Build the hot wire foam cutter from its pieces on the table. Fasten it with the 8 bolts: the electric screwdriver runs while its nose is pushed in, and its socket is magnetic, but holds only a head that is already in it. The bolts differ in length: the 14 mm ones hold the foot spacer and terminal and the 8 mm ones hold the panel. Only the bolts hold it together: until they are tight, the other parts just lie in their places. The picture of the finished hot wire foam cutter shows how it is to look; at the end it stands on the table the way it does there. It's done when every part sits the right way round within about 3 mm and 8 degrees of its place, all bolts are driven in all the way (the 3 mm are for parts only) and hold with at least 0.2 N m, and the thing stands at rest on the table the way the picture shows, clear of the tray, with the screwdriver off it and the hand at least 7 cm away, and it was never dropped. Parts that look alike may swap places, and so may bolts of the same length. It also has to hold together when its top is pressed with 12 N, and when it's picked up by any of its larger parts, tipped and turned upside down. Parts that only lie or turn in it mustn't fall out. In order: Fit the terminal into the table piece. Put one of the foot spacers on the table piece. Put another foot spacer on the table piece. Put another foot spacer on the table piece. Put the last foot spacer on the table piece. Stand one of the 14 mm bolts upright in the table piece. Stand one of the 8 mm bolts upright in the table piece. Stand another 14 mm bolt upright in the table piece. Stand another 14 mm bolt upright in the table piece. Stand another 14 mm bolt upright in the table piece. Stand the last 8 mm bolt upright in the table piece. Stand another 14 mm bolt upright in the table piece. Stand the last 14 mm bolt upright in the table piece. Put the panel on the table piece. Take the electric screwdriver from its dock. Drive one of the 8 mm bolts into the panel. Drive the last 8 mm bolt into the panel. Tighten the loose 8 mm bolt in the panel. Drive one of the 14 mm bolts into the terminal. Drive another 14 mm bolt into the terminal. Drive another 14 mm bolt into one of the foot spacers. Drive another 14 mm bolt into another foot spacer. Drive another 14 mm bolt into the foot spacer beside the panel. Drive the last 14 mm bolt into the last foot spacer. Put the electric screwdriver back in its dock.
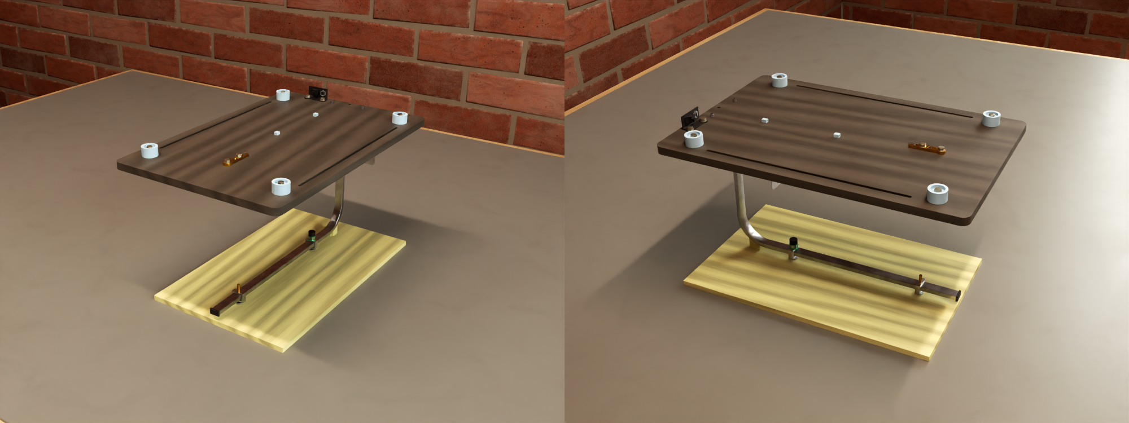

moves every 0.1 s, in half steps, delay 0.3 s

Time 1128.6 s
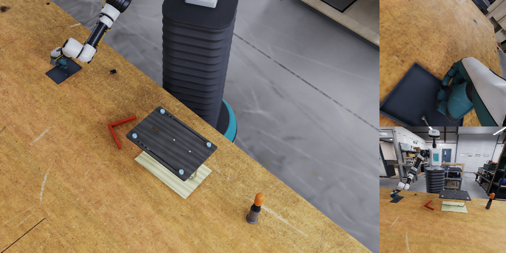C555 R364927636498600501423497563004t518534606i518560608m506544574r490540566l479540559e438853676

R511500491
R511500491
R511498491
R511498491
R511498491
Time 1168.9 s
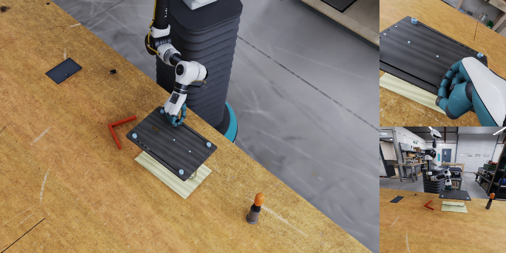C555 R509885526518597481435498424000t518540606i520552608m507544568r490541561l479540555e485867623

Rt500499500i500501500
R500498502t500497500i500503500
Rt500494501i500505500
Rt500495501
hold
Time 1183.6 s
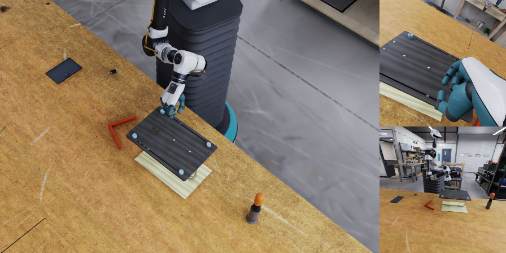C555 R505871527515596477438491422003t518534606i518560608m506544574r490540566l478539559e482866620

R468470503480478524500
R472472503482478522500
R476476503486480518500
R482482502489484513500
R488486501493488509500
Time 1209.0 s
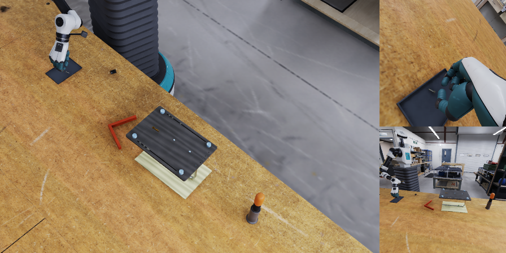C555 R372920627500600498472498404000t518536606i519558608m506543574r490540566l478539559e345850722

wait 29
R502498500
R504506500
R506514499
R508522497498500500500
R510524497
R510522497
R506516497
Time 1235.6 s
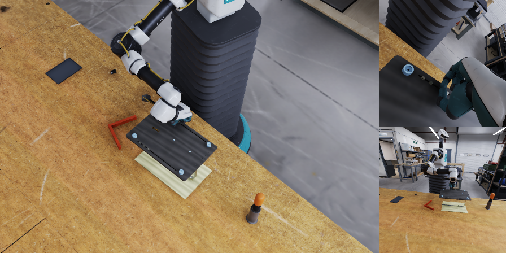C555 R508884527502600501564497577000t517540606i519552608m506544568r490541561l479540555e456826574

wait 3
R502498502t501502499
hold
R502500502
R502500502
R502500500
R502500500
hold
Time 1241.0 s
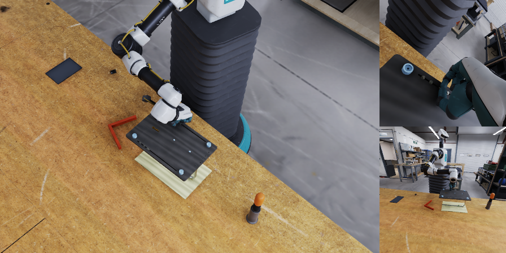C555 R508885527502600501564497577000t518540606i519552608m506544568r490541561l479540555e457828574

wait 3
Rt500501500i500499500
Rt500499500i500501500
Rt500497500i500503500
Rt500495501i499505500
Rt500497500i499506500m500500502r500500502l500500501
Rt500498500l500499502
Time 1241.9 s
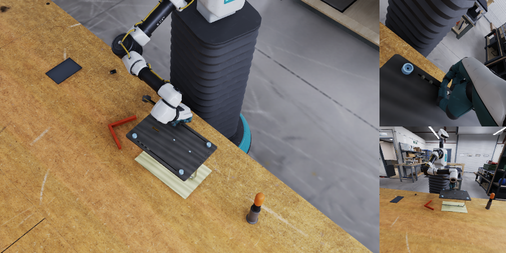C555 R508885527502600501564497577000t518539606i519552608m506544568r490541561l479540555e457828574

Rm500500502r500500502l500499502
Rm500500502r500500502l500500502
R502494502m500500502r500500502
R502492502m500500502l500500502
R502484500m500500502r500499501
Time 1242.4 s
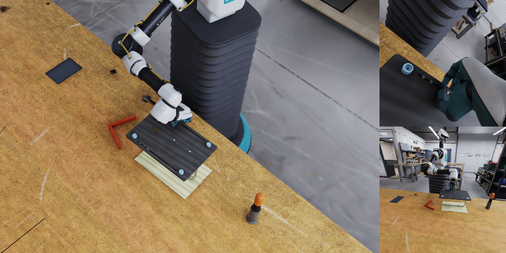C555 R508885527502600501564497577001t518535606i518559608m506543570r490541563l478539557e457828574

R502476500r500499501
R506466497l501500501
R510460497m500500501r500500501
R510466495
R508482497
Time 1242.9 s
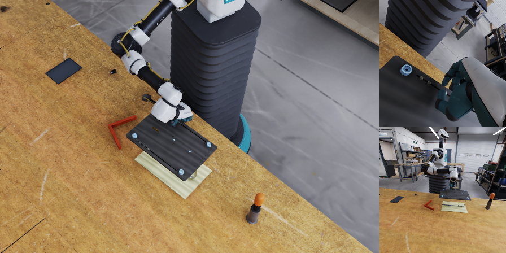C555 R508883527502600501564498577001t518535606i518559608m507543573r490540565l478539559e456826573

R504494500
hold
hold
hold
hold
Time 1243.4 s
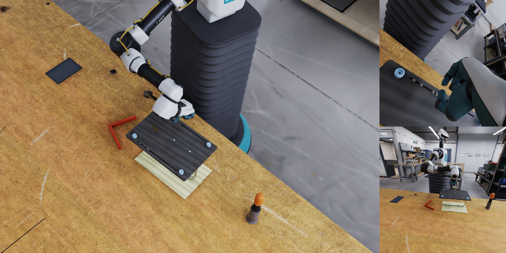C555 R510877526502600501564497577001t518535606i518559608m507543574r490540566l479539560e456823572

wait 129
R502492502t500498500i500502500
R506480499500502500500
R515468494494504501500
R536466482484510502500
R556468474476514501500
R571470466472518499500
R573470466472522497500
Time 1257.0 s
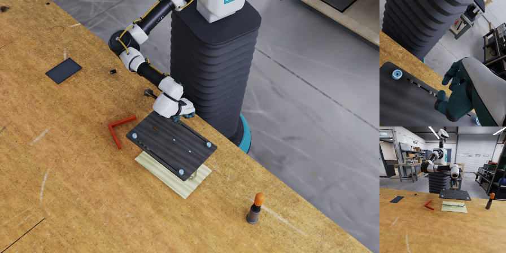C555 R511874526502600500565498576004t517533606i518561608m507543574r490540566l479539560e455821571

R573472468473526495500
R568476475477530492500
R562484481483534490500
R553494490491534489500
R544504499499536490500
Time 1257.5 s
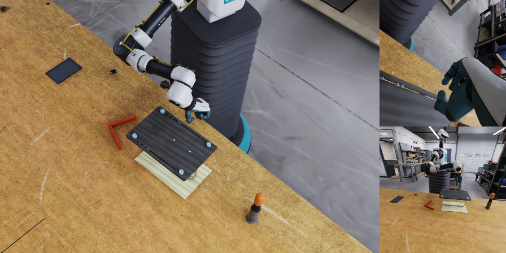C555 R526867517501598478577513563004t517533606i518561608m507543574r490540566l479539560e460827570

R535516504505536493500
R527526511512536495500
R520534516514534495500
R514538521516534496500
R509544525518534498500
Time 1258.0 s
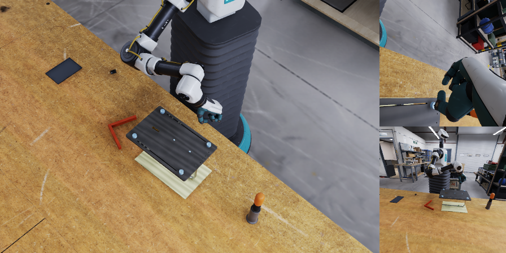C555 R538866514501596473593510536004t517533606i518561608m507543574r490540566l479539560e466837573

R507548527520532500500
R503552530522532502500
R501552532522530502500
R499552532521530504500
R498554534521530504500
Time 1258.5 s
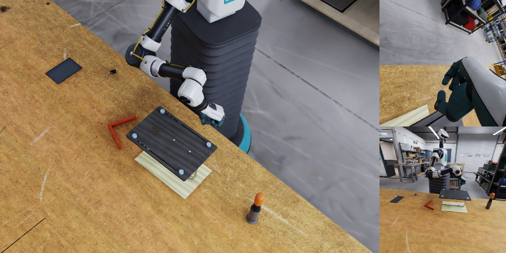C555 R541877520497599488600504508004t517533606i518561608m507543574r490540566l479539560e470845580

R494554537521532504500
R490554541521532506500
R489554543521532506500
R489552545521532506500
R487550546519532506500
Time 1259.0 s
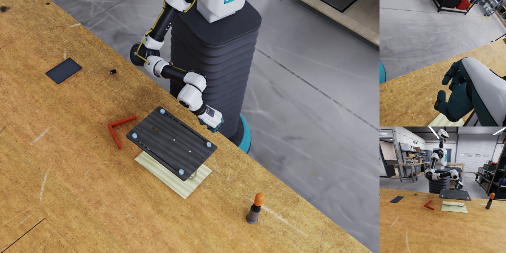C555 R540891529494600508598507482004t517533606i518561608m507543574r490540566l479539560e473852590

R485546546517532508500
R483542544515534508500
R481540544511536509500
R477536545509536507500
R476530543507536507500
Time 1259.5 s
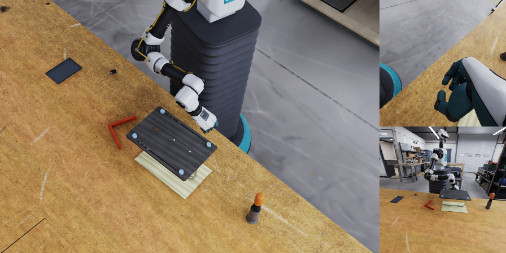C555 R536905540494596527589517457004t517533606i518561608m507543574r490540566l479539560e473856602

R476524539503536508500
R476516535499538506500
R475508531494536505500
R476496525490536503500
R480488520488534501500
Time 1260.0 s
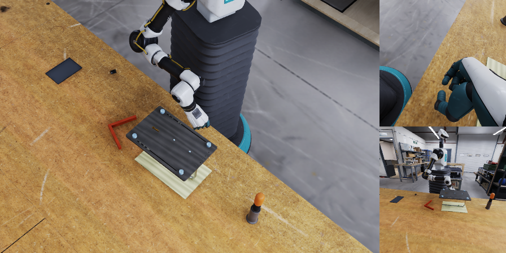C555 R530914551499593536570526434004t517533606i518561608m507543574r490540566l479539560e469856615

R485482514488528499500
R491480509488522497500
R494482505490516497500
R496484502494510499500
hold
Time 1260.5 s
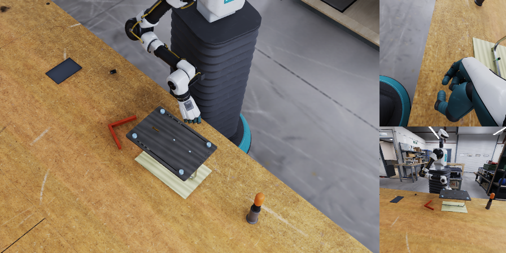C555 R525913557507596528547522414004t517533606i518561608m507543574r490540566l479539560e464851629

R502496500498502500500
hold
hold
hold
hold
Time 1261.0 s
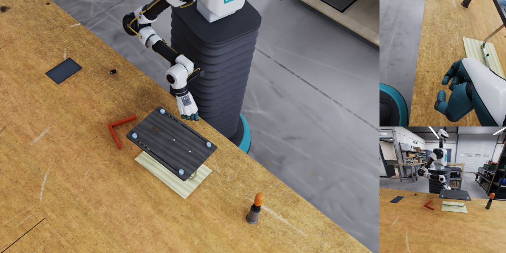C555 R523910558511597522540516410004t517533606i518561608m507543574r490540566l479539560e462848633

B500500496
B500499488
B499499478
B498499469
B498498461
B498497452
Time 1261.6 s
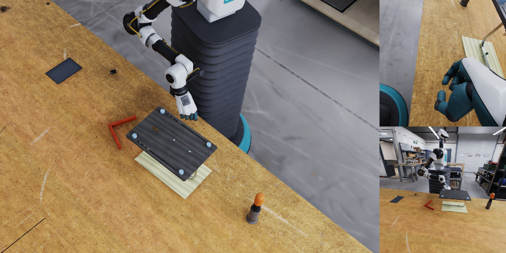C555 R522911558511597522538516409004t517533606i518561608m507543574r490540566l479539560e462848635

B498497444
R502498498 B498497438
B498497432
B497496427
B497496422
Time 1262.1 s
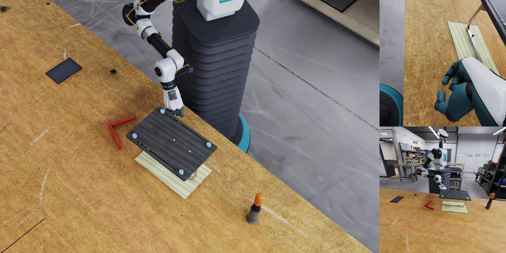C555 R507911564515597520523516404004t517533606i518561608m507543574r490540566l479539560e460848649

B497496421
B496496418
B496496417
B497496418
B497496420
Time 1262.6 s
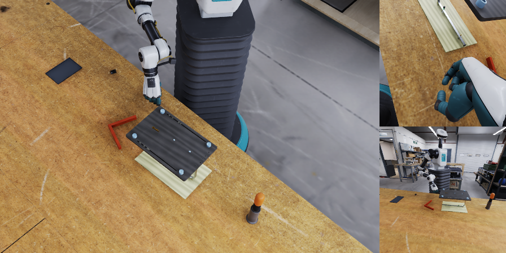C555 R485910579520597515496516401004t517533606i518561608m507543574r490540566l479539560e462848674

B497496423
B497497427
B497497432
B497497438
B498497443
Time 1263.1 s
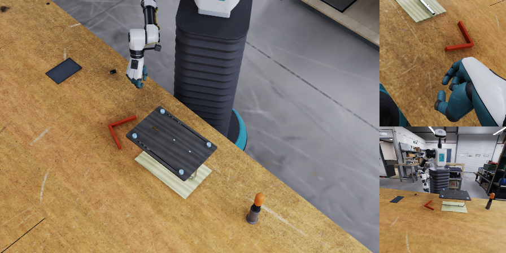C555 R466910603523597508467516407004t517533606i518561608m507543574r490540566l479539560e473848700

B498497451
B499498460
B499499469
B499499478
B499499487
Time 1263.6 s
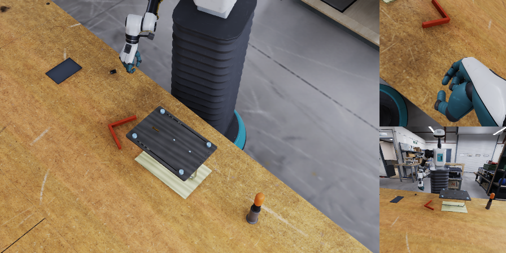C555 R457910623524597503447516417004t517533606i518561608m507543574r490540566l479539560e485848717

hold
hold
hold
hold
hold
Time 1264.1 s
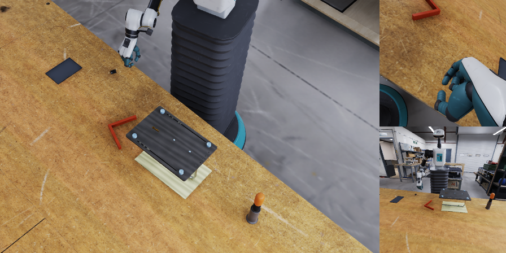C555 R455910630524597501441516421004t517533606i518561608m507543574r490540566l479539560e490848721

hold
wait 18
R486500497502508504500
R464502498505522510500
R446506500506532515500
R438510503504534518500
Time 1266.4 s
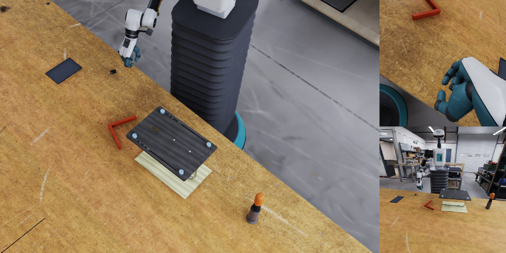C555 R455910630524597501441516421004t517533606i518561608m507543574r490540566l479539560e490848721

R436512503504534518500
R436512499504534518500
R441512498502532518500
R449512497502528518500
R462512498501520514500
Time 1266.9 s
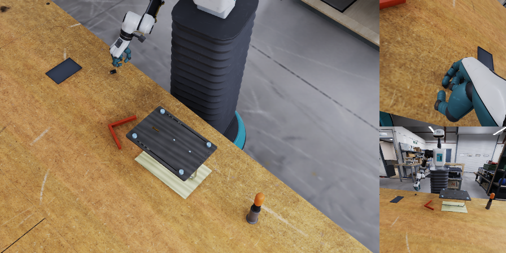C555 R440913631512599500420510441004t517533606i518561608m507543574r490540566l479539560e491852717

R474512497501514510500
R486514497501508506500
R494516499
R498512498500502502500
R500504498
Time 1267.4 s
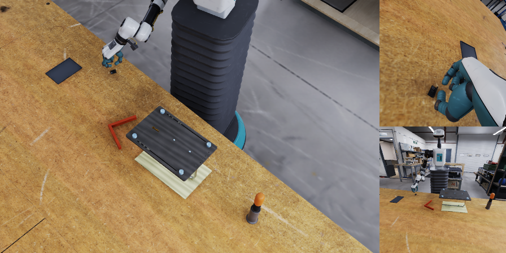C555 R429917631501600500410501457004t517533606i518561608m507543574r490540566l479539560e492856710

hold
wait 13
R502500498
R501510494500502500500
R503520492500504500500
R503526492500506500500
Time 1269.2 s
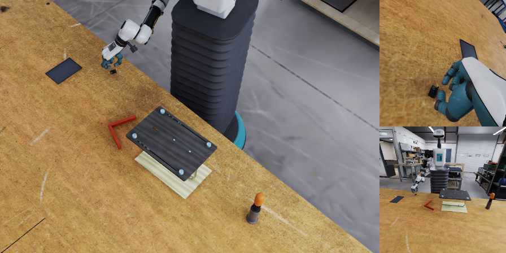C555 R428919631500600500409500458004t517533606i518561608m507543574r490540566l479539560e493857709

R505526493500506500500
R503522494
R504516496
R502510498
R500506500
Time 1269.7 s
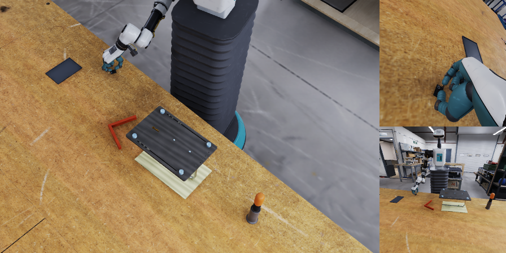C555 R429924630500600499408500461004t517533606i518561608m507543574r490540566l479539560e496860705

R498502502
R497498506
R495496511
R495496511
R497498510
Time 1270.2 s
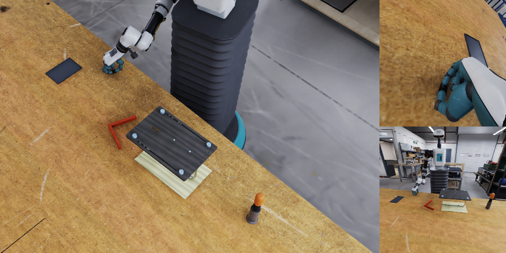C555 R429927630500600499408500462004t517533606i518561608m507543574r490540566l479539560e496860704

R497500508
R497502508
R497504508
R499504508
R499504506
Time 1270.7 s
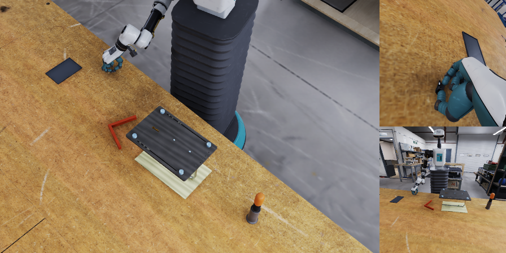C555 R428927633500600499408500462004t517533606i518561608m507543574r490540566l479539560e495859707

hold
hold
hold
hold
hold
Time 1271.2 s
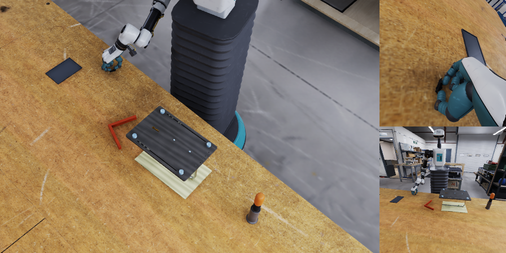C555 R427928635500600499408500462004t517533606i518561608m507543574r490540566l479539560e494858708

hold
hold
R500500498
hold
hold
R502500498
hold
R500498498
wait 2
R502498498
Ri499500501
hold
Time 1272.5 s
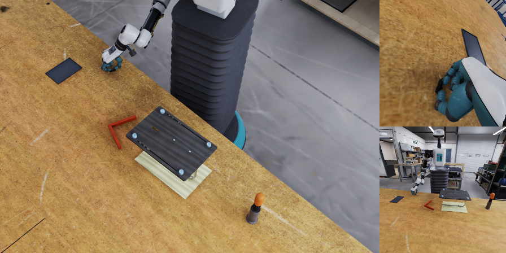C555 R427929635500600499408500462004t517533606i518561608m507543574r490540566l479539560e494858708

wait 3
R500498500
hold
R500496500
R500496500
R498496500
R498496500i500500499
R500494500
R500492500
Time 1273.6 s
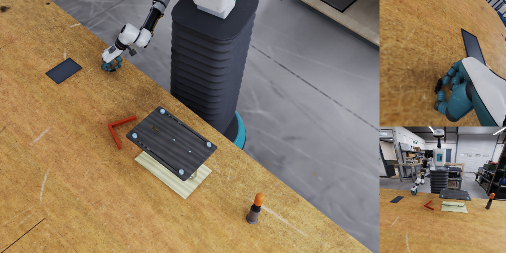C555 R427928636500600499408500462004t517533606i518561609m507543574r490540566l479539560e493857709

R500490502
R498486502
R498480504
R498472504
R502466504
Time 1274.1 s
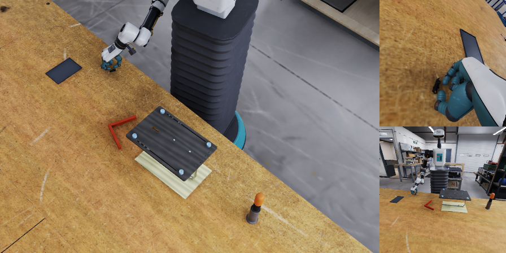C555 R427927636500600499408500462004t517533606i518561608m507543574r490540566l479539560e492857710

R502474500
hold
hold
hold
hold
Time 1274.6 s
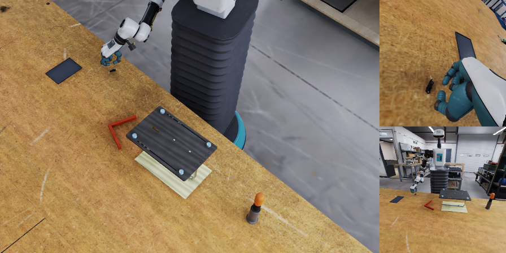C555 R426921638500600499408500462004t518533606i518561608m507543574r490540566l479539560e490854714

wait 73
R502496498
R500490496502494498500
R500484496506486495500
R497484492511476491500
R497490490513470489500
R497494488513466489500
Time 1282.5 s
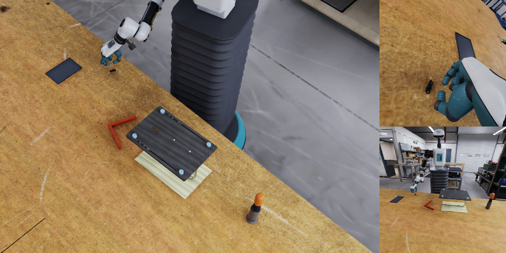C555 R426921638501600500408501461004t518533606i518561608m507543574r490540566l479539560e489853714

R499496490511464489500
R499496488509464489500
R497496488509464489500
R497496488507464489500
R497496490505462491500
